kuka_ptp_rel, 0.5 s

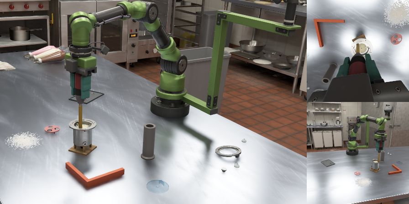R joints -16 38 1 59 -31 99 -29, 502 151 215, 1 0 -100, 27 -96 0, 35. Camera 1037 1230 657, -57 -74 -36, -81 59 6

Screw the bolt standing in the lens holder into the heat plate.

PTP_REL {A1 0.08, A2 -0.12, A3 0.08, A4 0.81, A5 0.35, A6 -0.92, A7 0.40}
GRIP(25.4)
